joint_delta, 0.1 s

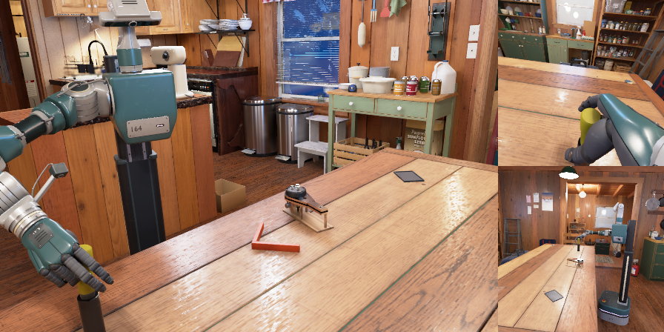R joints 64 54 -64 75 101 -44 7, 671 -228 151, 0 54 -84, 99 14 9, 73, tips 15 3 125, 24 91 126, 6 91 125, -10 40 65, -21 39 59. Torso joints 654. Base. Camera 1394 -251 558, -86 41 -30, 44 90 -4

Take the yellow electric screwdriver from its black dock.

R497500499502498503502501t500500500i500500500m500500500r501499501l500500500 B500500500
